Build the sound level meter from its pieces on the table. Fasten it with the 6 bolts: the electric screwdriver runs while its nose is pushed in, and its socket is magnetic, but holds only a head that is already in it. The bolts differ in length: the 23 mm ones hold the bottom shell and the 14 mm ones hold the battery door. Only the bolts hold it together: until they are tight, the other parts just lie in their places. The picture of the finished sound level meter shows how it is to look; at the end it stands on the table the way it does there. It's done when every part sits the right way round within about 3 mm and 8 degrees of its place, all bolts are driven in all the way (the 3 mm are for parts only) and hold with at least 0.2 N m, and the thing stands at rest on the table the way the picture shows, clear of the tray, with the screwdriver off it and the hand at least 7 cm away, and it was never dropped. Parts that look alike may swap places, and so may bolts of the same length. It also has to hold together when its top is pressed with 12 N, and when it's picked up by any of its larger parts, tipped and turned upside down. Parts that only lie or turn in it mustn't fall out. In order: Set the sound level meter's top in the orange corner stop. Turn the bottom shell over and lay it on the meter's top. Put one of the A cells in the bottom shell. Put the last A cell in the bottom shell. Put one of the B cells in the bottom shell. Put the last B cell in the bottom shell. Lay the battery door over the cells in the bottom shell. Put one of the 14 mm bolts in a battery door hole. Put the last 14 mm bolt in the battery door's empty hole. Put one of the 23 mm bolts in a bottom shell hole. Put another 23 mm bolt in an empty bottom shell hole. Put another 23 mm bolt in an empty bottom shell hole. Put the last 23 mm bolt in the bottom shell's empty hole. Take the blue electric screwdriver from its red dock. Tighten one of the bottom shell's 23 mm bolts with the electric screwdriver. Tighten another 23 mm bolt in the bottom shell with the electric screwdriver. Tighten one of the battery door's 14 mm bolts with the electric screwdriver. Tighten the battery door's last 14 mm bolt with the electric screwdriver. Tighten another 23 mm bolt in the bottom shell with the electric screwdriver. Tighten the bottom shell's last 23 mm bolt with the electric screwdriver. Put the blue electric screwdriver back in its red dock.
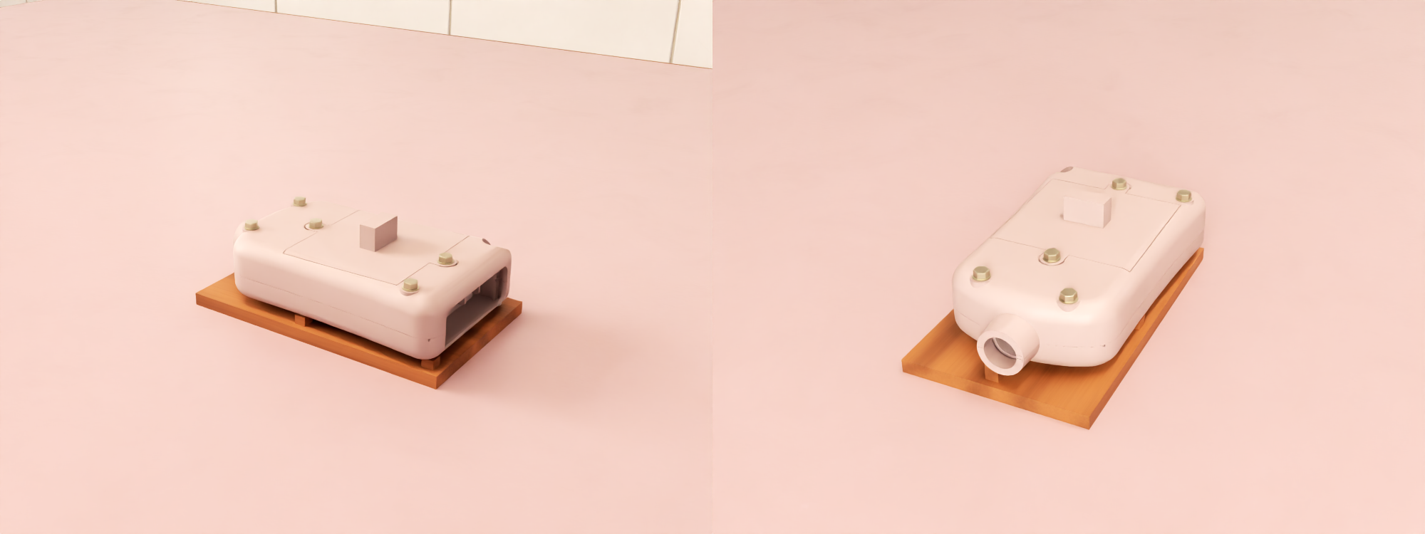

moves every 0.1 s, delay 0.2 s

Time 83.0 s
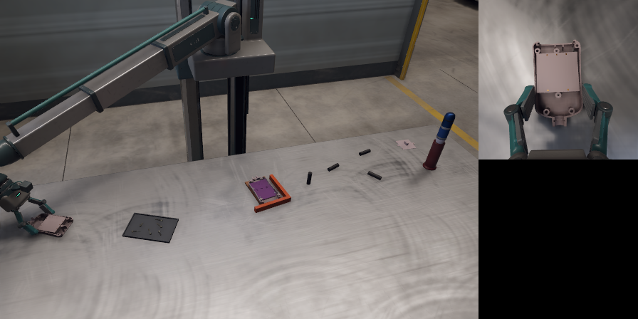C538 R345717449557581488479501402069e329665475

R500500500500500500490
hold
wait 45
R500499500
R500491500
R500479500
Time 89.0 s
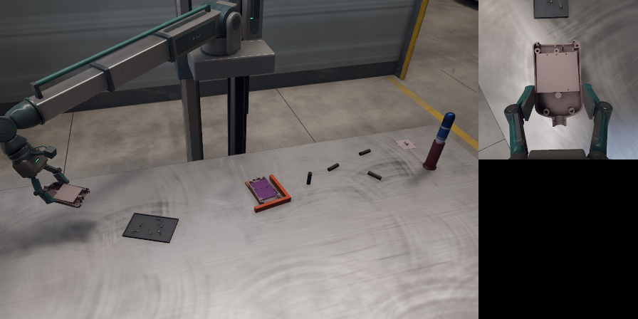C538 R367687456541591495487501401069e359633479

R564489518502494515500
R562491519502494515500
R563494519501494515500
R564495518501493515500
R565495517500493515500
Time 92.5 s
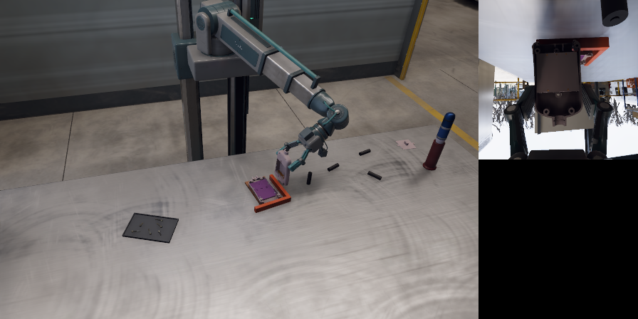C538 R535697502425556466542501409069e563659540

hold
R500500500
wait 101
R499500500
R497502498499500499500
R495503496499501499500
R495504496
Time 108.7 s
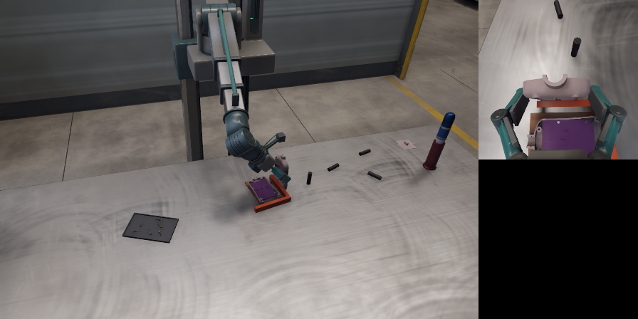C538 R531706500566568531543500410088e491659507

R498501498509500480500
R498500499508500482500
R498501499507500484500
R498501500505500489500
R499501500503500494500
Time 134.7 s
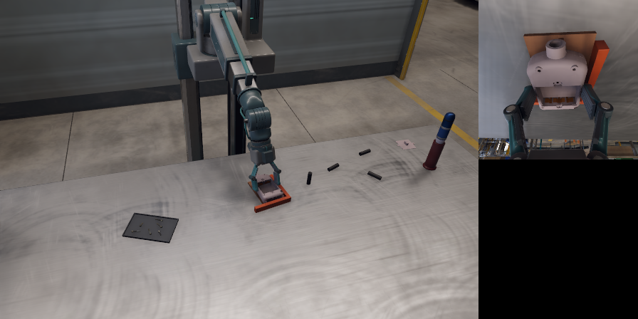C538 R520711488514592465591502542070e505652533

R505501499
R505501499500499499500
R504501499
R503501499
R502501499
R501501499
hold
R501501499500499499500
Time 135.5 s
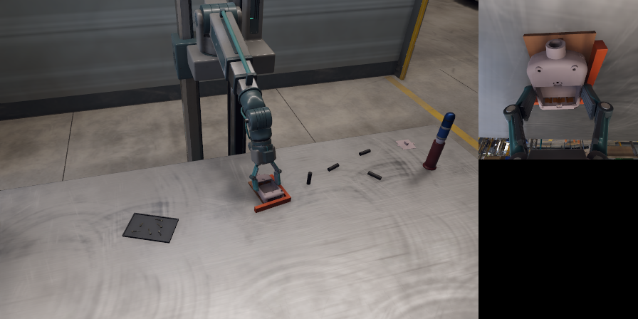C538 R520711488514592465591502541070e505652533

hold
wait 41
R501501500
R501501501500500500509
hold
R501501501500500500514
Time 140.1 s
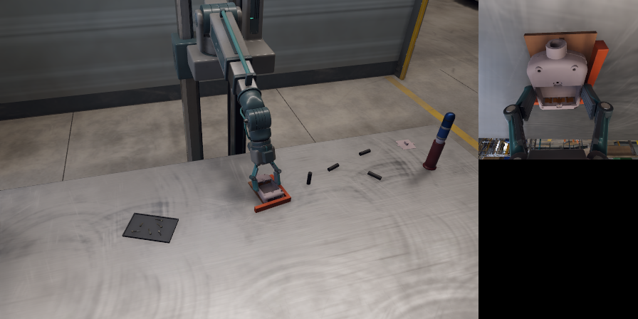C538 R520711488515592465591502542070e505652533

R501500501500499500503
hold
R499500500500500500496
R500500500
hold
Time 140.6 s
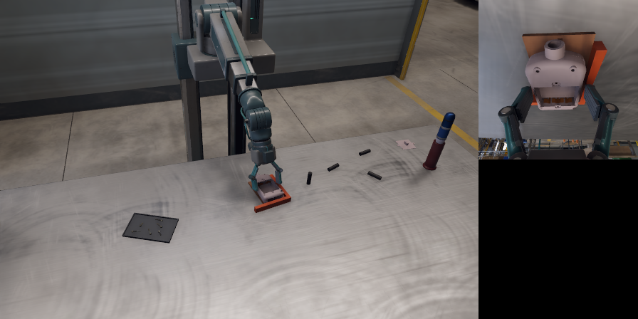C538 R520711489515592465590502543074e505652533

R500500500
hold
R500499500
R500492500
R500483501
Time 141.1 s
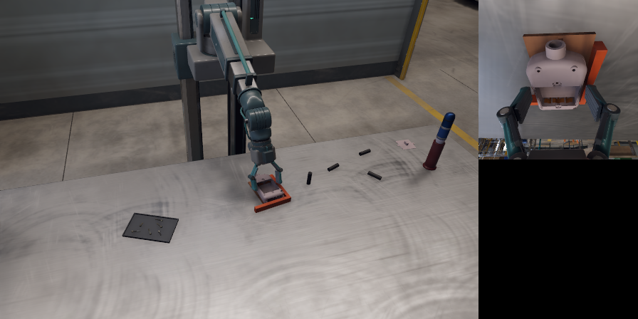C538 R520711489515592465591502542080e505652533

R497481506504500501500
R493484513508500503464
R489491519512500504500
R488495522513500505500
R490501519511500504500
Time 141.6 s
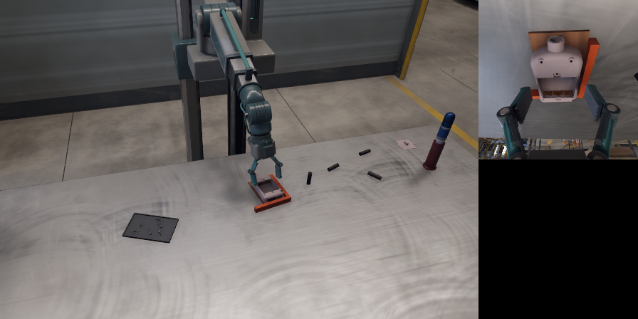C538 R519705491513594470591501542079e504645533

R493505514507500503500
R496505507504500501500
hold
hold
R500501500
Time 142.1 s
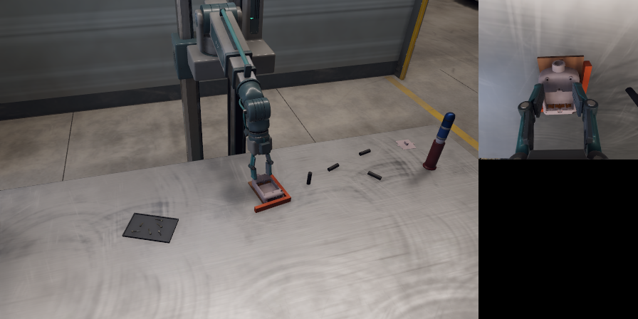C538 R515706498509598482591500542044e504645533

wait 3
R500501500
R500504500
R500507500
R500509500
R501507500
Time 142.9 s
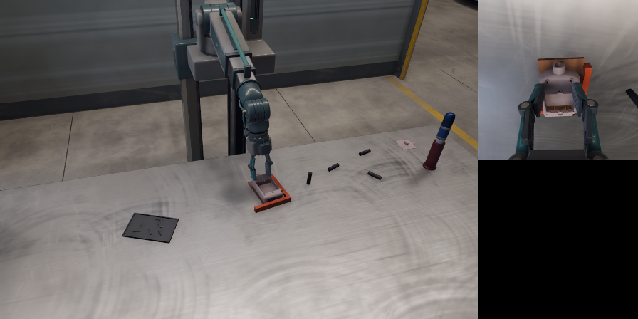C538 R515707498509598482591500542044e504646533

R502508500
R503508500
R504507500
R505507500
R506507500
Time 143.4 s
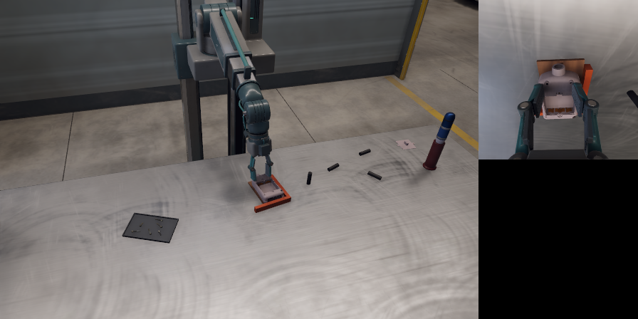C538 R515708498508598482591500542045e504646533

R507507500
R508507501
hold
R509506501
R509506501501500498500
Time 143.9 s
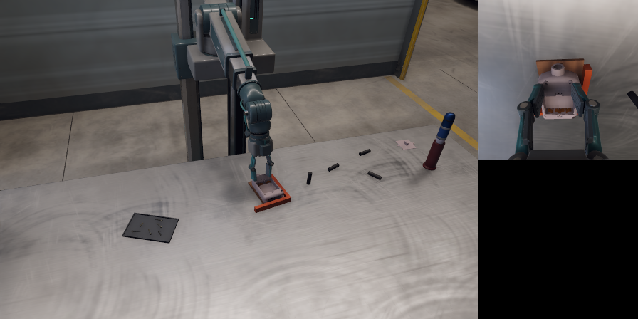C538 R516708498507598481591502542046e505646533

hold
hold
hold
hold
hold
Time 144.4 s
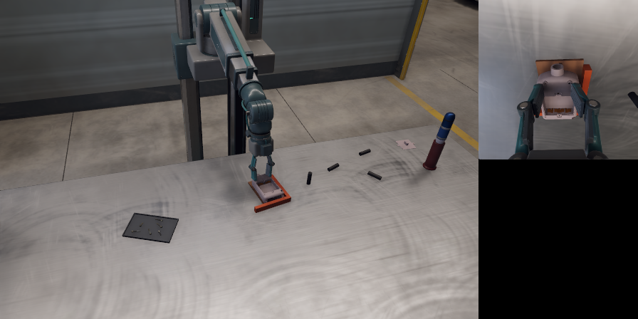C538 R516708498505598481591503542046e506646533

hold
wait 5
R506506501
R504506500
R503505500
R501504500
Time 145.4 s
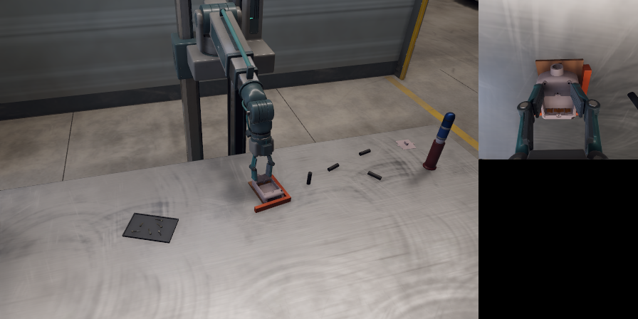C538 R516708498506598481591503542045e506646533

R500501500502500498500
R500499499504500499505
R501497498506501501500
R502496496507501502503
R502498495507500502500
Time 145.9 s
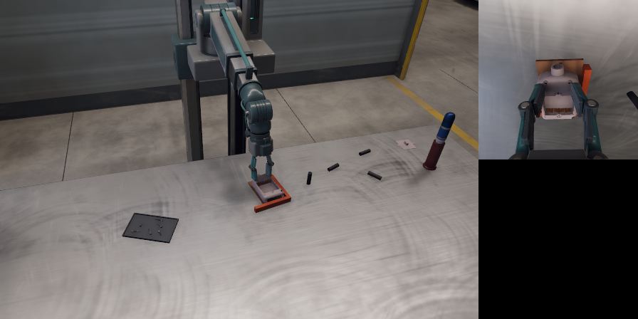C538 R516707498507599484591501542045e505645531

R501501495506500502500
R501504496504500502500
R500507498
R500508499
R500509500
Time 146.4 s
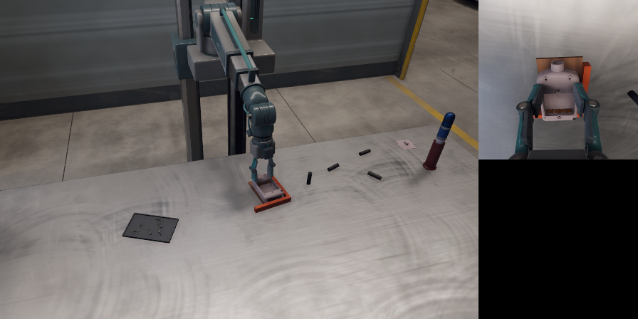C538 R517707496503600492591500542047e508646525

R500511500
R500514500
R500515500502500501500
R500515500504500502497
R500515499506500502500
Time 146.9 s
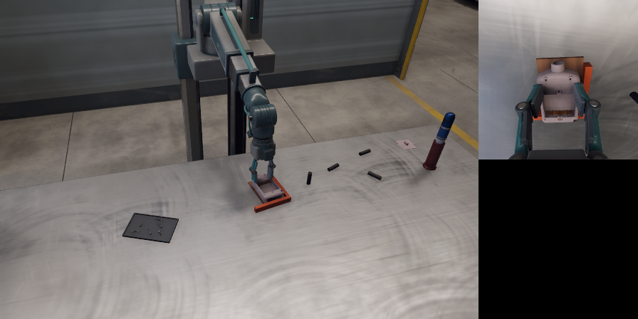C538 R517708496503600493591500542049e508646524

R500515499506500502500
R500515499506500502500
R501514500506500503500
R501514500506500503500
R501514500507500503500
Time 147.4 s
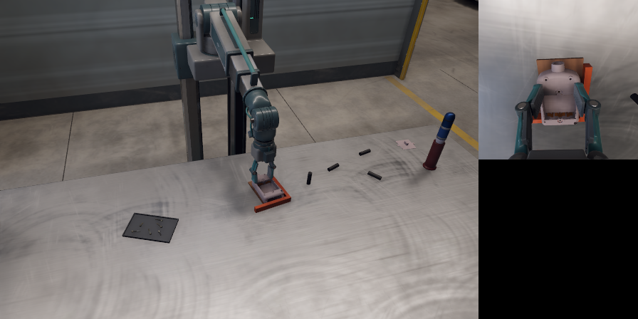C538 R517708496500600500591500542049e510646520

R500514500506500503500
R500514500506500503500
hold
R500514500
hold
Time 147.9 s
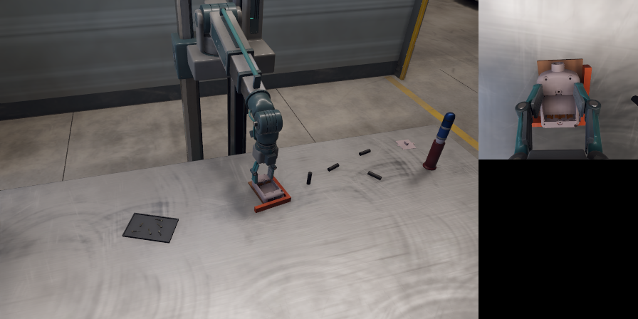C538 R517708496496600507591500542049e512646516

hold
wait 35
R500510500501500500500
R500506500500500500503
R500501501497500499500
R499496501494500497500
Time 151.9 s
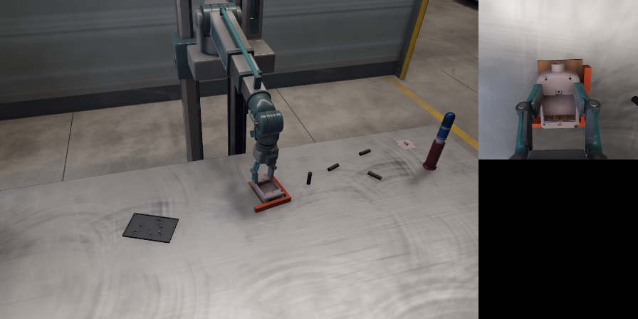C538 R517708496496600507591500542048e512646516

R500491500493497497500
R500488499495493497500
R502491497497486499500
R502495495498481499500
R503498494499478499500
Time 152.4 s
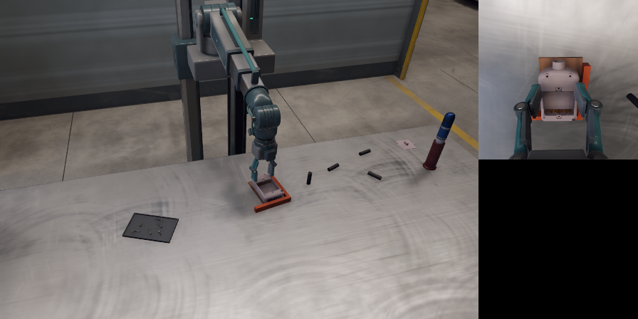C538 R517705495500600500587500548052e510643520

R503500494499477499506
R503500494499477498500
R502500494498477498503
R502500494498477498500
R502500494498476498500
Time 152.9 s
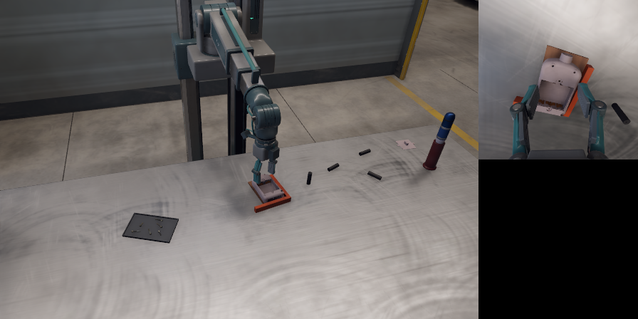C538 R518704493502600498566500575059e509643518

R503501494499476498500
R503501495499476498500
R503501495499477498500
R502501495499477498500
R502500495499477498500
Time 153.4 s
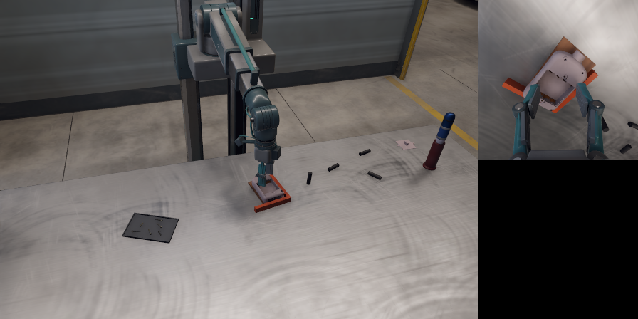C538 R520704491506600498536500593055e509643516

R502500494500477498503
R503500494500477498500
R503501494500476498504
R504501495500476498500
R504500495500476498500
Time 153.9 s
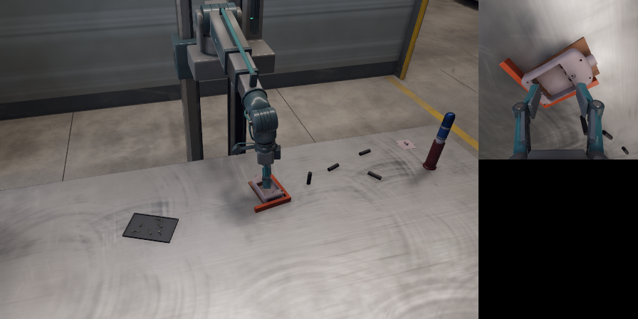C538 R521704489510600500501500600059e508643512

R503500495500477498500
R502500494500477498500
R502500495501477498500
R502500495501477498505
R502501495501477498500
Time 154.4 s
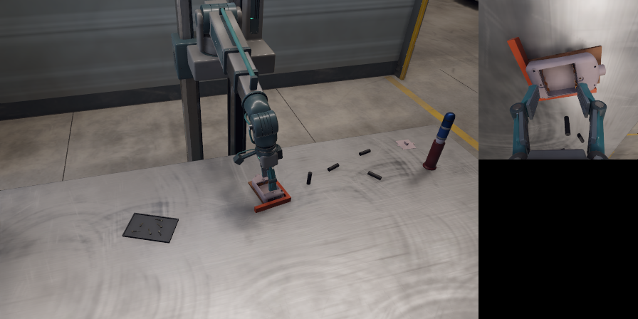C538 R522704487512599504467500594059e508643508

R502501494501477498503
R502501494501476498500
R502501494501476498500
R502500495501477499500
R502500495502477499500
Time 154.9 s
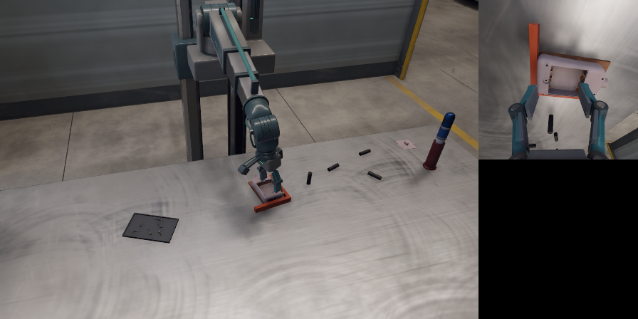C538 R523705485513599510436500577062e509644502

R503499495502477499500
R503500495502476499500
R503500495502476499505
R502500495502477499503
R502500494502477499500
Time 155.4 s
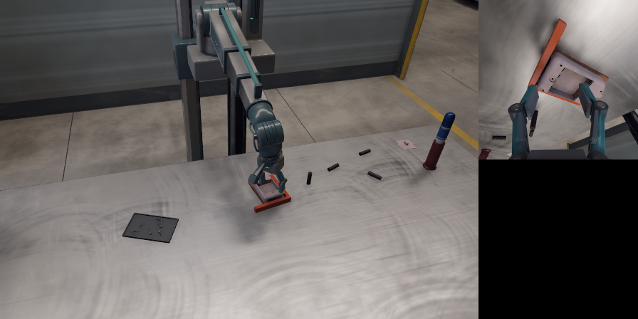C538 R524704483510598517413500550063e512644496

R502500494502477499500
R502500495502476499500
R502500495502477499500
R502500495502479500500
R502500495502482500500
